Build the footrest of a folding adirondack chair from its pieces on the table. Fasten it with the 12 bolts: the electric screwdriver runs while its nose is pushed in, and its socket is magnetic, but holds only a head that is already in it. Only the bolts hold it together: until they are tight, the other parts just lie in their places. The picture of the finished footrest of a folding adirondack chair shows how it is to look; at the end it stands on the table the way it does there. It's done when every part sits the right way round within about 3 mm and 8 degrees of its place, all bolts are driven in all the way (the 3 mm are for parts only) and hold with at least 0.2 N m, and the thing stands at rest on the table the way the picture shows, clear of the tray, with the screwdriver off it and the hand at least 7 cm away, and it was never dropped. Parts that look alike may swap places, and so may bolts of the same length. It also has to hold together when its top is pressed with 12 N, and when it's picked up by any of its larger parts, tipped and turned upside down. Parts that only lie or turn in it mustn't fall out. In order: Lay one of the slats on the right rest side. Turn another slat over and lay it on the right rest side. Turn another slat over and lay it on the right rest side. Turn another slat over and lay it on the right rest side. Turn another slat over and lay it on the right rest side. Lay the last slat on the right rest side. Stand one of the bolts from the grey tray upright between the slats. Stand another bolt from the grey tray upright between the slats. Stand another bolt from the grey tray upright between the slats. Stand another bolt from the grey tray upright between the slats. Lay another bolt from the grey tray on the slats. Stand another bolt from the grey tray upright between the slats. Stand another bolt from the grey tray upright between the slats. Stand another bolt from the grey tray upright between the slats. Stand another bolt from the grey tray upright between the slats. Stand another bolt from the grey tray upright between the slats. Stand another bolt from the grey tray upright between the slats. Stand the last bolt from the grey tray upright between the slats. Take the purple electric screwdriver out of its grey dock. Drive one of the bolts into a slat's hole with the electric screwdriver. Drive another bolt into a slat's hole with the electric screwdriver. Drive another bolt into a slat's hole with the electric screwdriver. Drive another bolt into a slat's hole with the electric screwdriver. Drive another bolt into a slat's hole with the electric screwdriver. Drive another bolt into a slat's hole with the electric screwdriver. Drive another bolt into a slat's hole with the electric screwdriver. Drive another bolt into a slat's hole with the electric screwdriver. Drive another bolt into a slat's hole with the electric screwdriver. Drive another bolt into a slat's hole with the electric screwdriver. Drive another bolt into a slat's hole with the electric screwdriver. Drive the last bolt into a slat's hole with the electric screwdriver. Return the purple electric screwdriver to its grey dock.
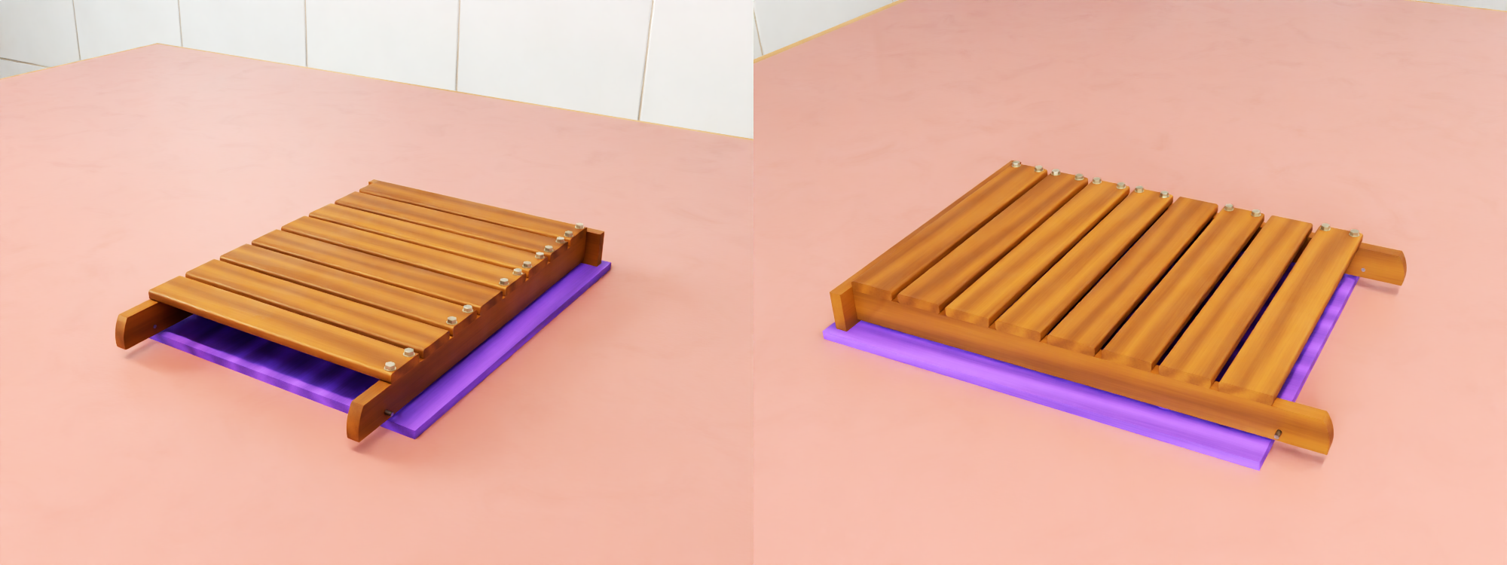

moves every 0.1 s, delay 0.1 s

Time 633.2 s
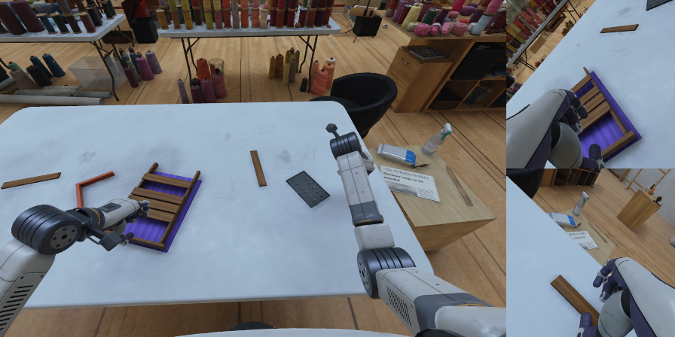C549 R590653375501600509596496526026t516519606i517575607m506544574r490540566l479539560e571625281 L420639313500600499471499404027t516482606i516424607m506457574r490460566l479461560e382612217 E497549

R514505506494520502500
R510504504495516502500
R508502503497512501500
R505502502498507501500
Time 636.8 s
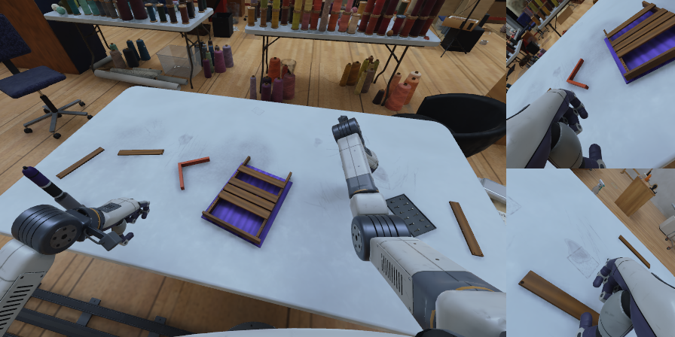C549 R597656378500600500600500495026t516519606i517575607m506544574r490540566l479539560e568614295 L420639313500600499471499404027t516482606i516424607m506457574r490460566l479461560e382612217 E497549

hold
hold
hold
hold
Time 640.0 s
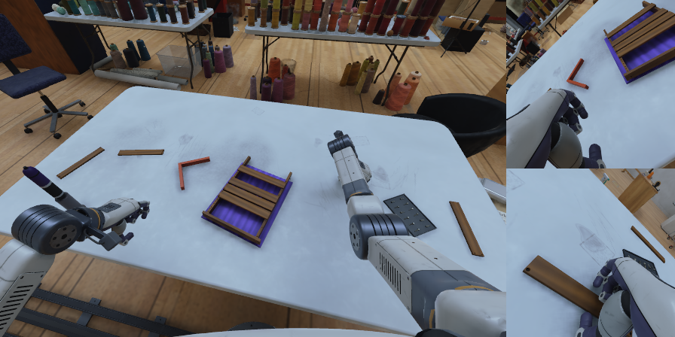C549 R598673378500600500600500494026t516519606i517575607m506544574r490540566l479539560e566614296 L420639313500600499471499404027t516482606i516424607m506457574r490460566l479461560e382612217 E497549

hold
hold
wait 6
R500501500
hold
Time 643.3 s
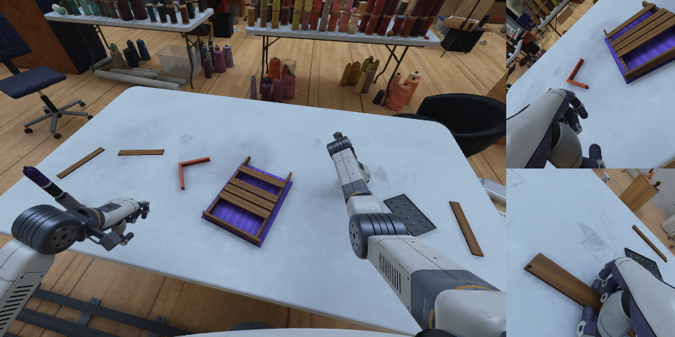C549 R598674378500600500600500494014t517527606i517567607m506544565r490542558l478541552e566614297 L420639313500600499471499404027t516482606i516424607m506457574r490460566l479461560e382612217 E497549

hold
Rr500501499
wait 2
Re491501500
Rm500500499
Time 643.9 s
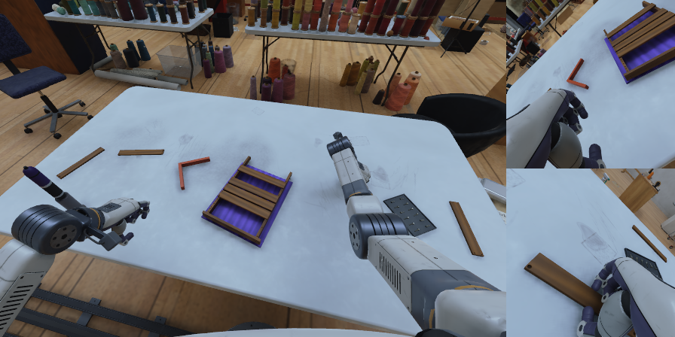C549 R598674378500600500600500495015t517527606i517567607m506545563r490543556l478542551e565614297 L420639313500600499471499404027t516482606i516424607m506457574r490460566l479461560e382612217 E497549

hold
hold
hold
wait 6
R499498500 L503499502499499498500
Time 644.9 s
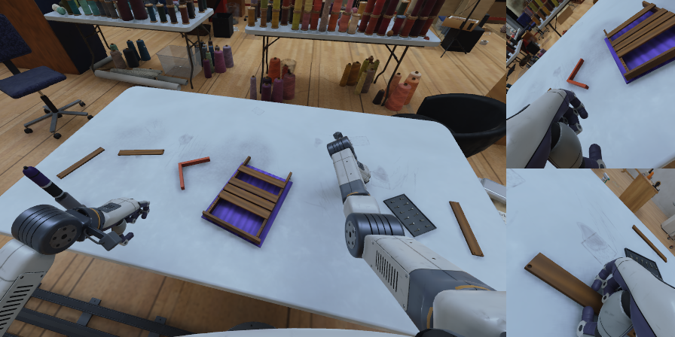C549 R598674378500600500600500494014t517527606i517567607m506545562r490543556l478542551e564614297 L420639313500600499471499404027t516482606i516424607m506457574r490460566l479461560e382612217 E497549

R499490500 L507497504498498495500
R499478500i501491496 L514494507496495491500
R499467499i502491496 L520491509494493486500
R495465496501498502500 L524488512492491483500
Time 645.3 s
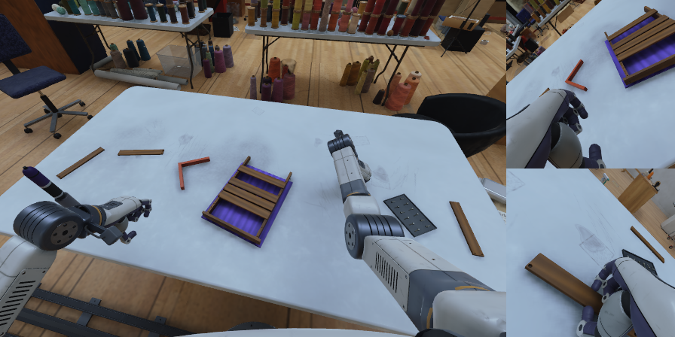C549 R597668378500600500600500494014t517527606i517567608m506545562r490543556l478542551e564615295 L424638315509600496475498403027t516482606i516424607m506457574r490460566l479461560e383614221 E497549

R488468494503496505500 L526488514491490481500
R477474491505494510500 L528487515491490480500
R466477487507492515500 L528488513491490480500
R458480483509490518500 L528487513491490480500
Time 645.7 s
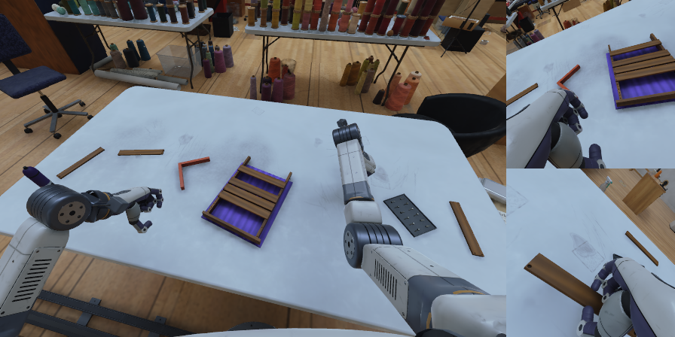C549 R592657376493600504600507499014t517527606i518567608m506545562r490543556l478542551e563619291 L434633319532594488485492401027t516482606i516424607m506457574r490460566l479461560e388619229 E497549

R454480481510489519500 L528489514491490480500
R453481481510489519500t500508498e485517475 L528489515491490480500
R454481482510489520500e497514476 L527490514491490480500
R455482482509489520500e510513476 L528490513491490480500
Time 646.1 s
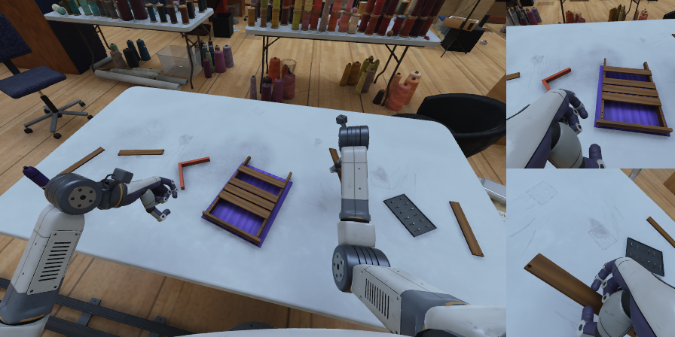C549 R574649369468594514594530516014t517527606i518567608m506545562r490543556l478542551e557627281 L446628324558580483495482402027t516482606i516424607m506457574r490460566l479461560e396625238 E497549

R455482483509489520500e518511477 L529490513491490480500
R455482483510488520500e521510477 L530490513491490481500
R454482482510488520500e522508476 L529490512491490481500
R454482481510488520500e523507476 L529490511491490480500
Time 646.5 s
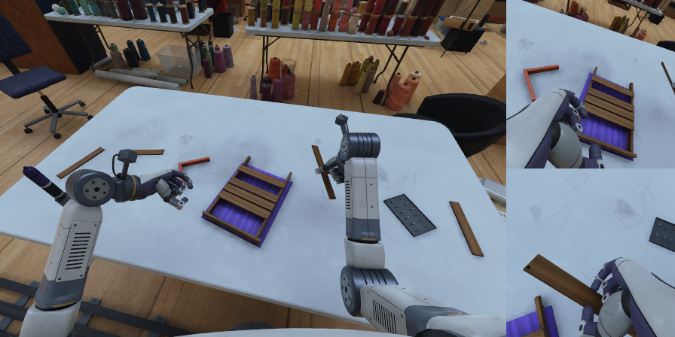C549 R555641362443580519580549534014t517527606i518567608m506545562r490543556l478542551e562631272 L458623330579559483502470404027t516482606i516424607m506457574r490460566l479461560e406630243 E497549

R454483480510489520500i501491495e525505476 L529490511491489480500
R454484481510489521500e522504477 L529490512491489480500
R453485482509489521500e518503478 L529491513491490480500
R452485482510488521500e508504479 L528492512492490481500e523506500
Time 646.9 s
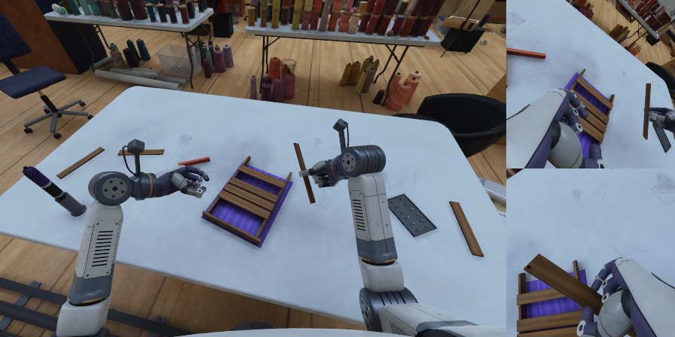C549 R536633355421559518558561553014t517527606i517567607m506545562r490543556l478542551e570634262 L470618334594533490505458410027t516482606i516424607m506457574r490460566l479461560e418634245 E497549

R452485482510488520500e507504479 L527493511492491483500e512503498
R452485482510489520500e502504481 L523494509493492485500e503501498
R452484484510489520500e497504483 L518495507495494488500e499500498
R454486486509490520500e499503487 L512497504497495492500e496500498
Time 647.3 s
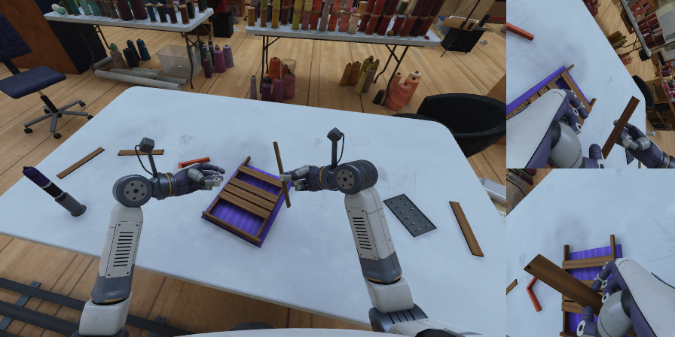C549 R514625346405531509528565570014t517527607i517567607m506545562r490543556l478542551e572636253 L482614340600507500504446416027t516482606i516424607m506457574r490460566l479461560e424636245 E497549

R456487487509490519500 L508497502497497494500e495499499
R463489489508492515500e498502493 L505498501498498496500
R471492491506494512500e503500497 L503499501
R480495494504495509500 L502500501
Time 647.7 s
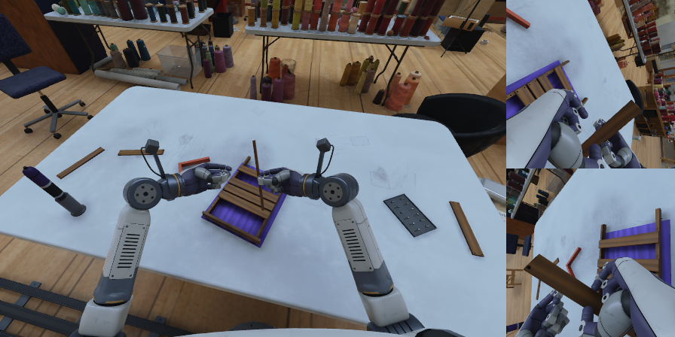C549 R499619341400510500506561579014t517527607i517567607m506545562r490543556l478542551e571637250 L485613341600500504503443418027t516482606i516424607m506457574r490460566l479461560e423636244 E497549

R487496496503496506500
R492497498502498504500
R495498498
R497499499
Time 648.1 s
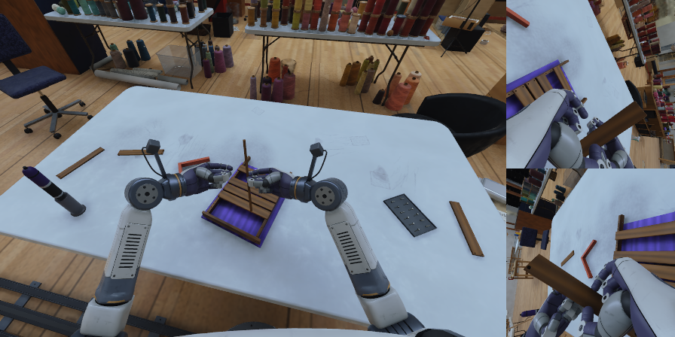C549 R493617339400500495496557582014t517527607i517567607m506545562r490543556l478542551e571637249 L486612341600500504503443418027t516482606i516424607m506457574r490460566l479461560e424636244 E497549

hold
hold
hold
Rt500509497
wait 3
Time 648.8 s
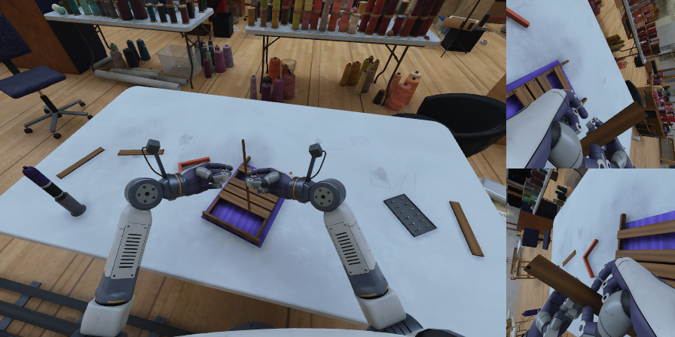C549 R492617339400500495496557582014t517527607i517567607m506545562r490543556l478542551e571637250 L486612341600500504503443418027t516482606i516424607m506457574r490460566l479461560e424636244 E497549

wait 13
L502501500500499499500
L509502500500499498500e503501497
L516503500500498497500e501500498
L521503500500498497500e500500499
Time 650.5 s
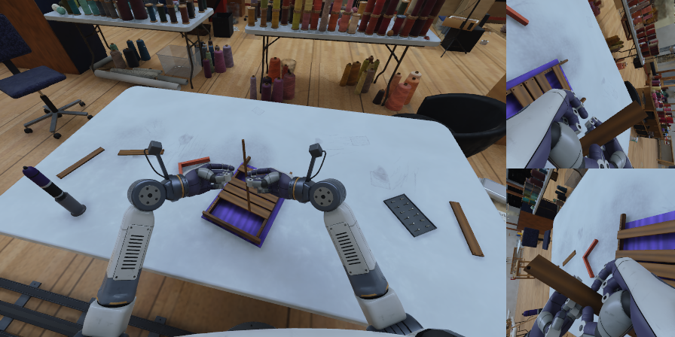C549 R492617339400500495496557582014t517527607i517567607m506545562r490543556l478542551e571637250 L488613341600498505503443418027t516482606i516424607m506457574r490460566l479461560e425636244 E497549

L520502500500498498500
L516500501e503500502
L511499501500499499500e498499503
L506499500e492498504
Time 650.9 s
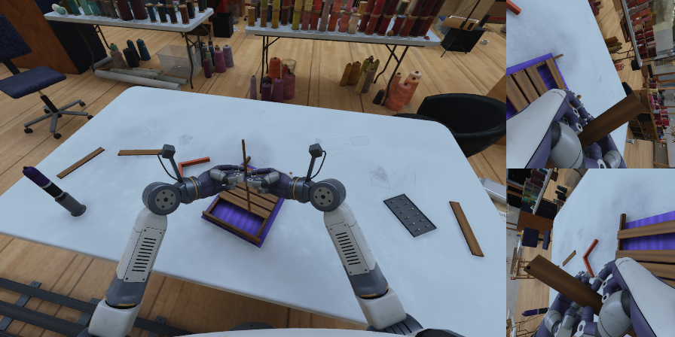C549 R492617339400500495496557582014t517527607i517567607m506545562r490543556l478542551e571637250 L495613341600495508504443418027t516482606i516424607m506457574r490460566l479461560e425636244 E497549

L503500499
L501499500
R500500500
Lt500498500i500502500
Lt500495500i500505500
hold
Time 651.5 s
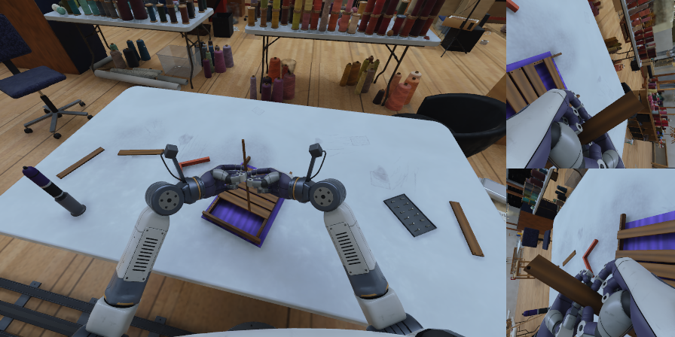C549 R492617339400500495496557582014t517527607i517567607m506545562r490543556l478542551e571637250 L496613341600495508504443418026t516481606i516424607m506457574r490460566l479461560e424636245 E497549

Li500504500
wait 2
Lt500502500
Lt500499499i500503499m500500499r500500499l500500499
Lt501495499i501506498m500500497r500500497l500500497
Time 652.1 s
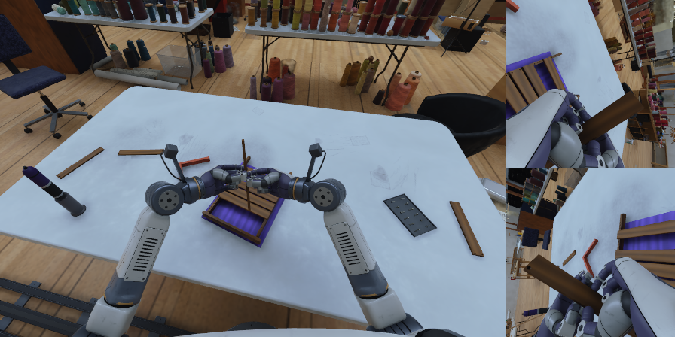C549 R492617339400500495496557582014t517527607i517567607m506545562r490543556l478542551e571637250 L496613341600495508504443418019t516477606i517430607m506457574r490460566l479461560e424636245 E497549

Lt501491498i502509497
Ri502492496 Lt501494498m500500497r500500497l501500497
Lt500494498m500500497r500500497l501499497
Lt501492498i501509498m500500497
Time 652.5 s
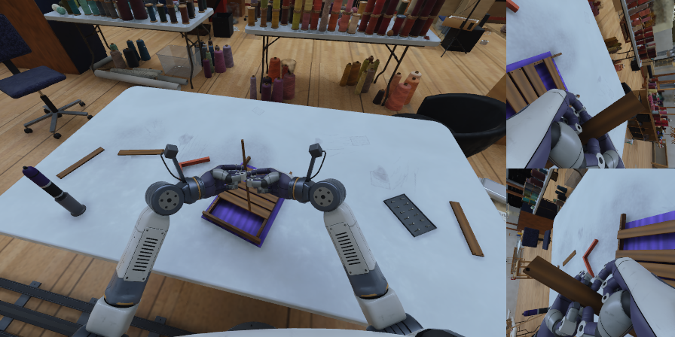C549 R492617339400500495496557582014t516527607i517567607m506545562r490543556l478542551e571637250 L496613341600495508503442418014t517474606i518433607m506456571r490460563l479461557e424636245 E497549

Li501509497m500500497r500500497l500500498
Lt501491498i501510497m500500497r500499497l500500498
Lt501491497m500500497l500500498
Lm500500497r500499498l500499498
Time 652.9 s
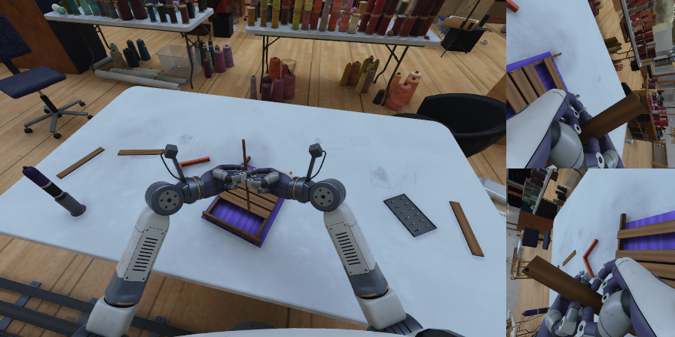C549 R492617339400500495496557582014t516527606i518567607m506545562r490543556l478542551e571637250 L496613341600495508503443418014t517474606i518434608m506456566r490460559l479460553e424636245 E497549

hold
Lm500499498r500499499l500499499
Ll500499499
Lm500499499r499499499
Rt501509497 Lr499499499
hold
Lr500499499
hold
Rt501507497i501493497
Rt500503499i500497499
